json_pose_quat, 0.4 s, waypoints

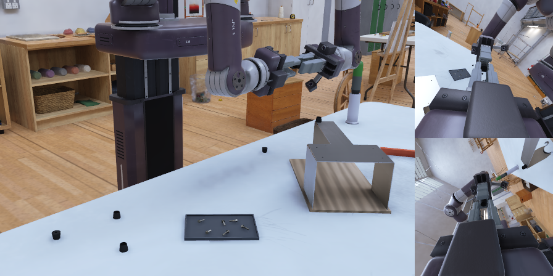R 417 -22 1061, -1 100 0, -34 0 -94, 19. L 419 14 1061, 1 -100 1, -94 0 35, 15. Base. Camera 1001 -878 1231, -67 67 -32, 71 71 1
{"right": {"position": [0.417, -0.022, 1.061], "rotation": [0.696, -0.697, 0.118, 0.128], "gripper": 0.019}, "left": {"position": [0.419, 0.014, 1.061], "rotation": [0.581, 0.579, -0.400, 0.408], "gripper": 0.015}, "base": [0.000, 0.000, 0.000]}

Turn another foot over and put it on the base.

{"right": {"position": [0.419, -0.009, 1.062], "gripper": 0.029}, "left": {"gripper": 0.000}}
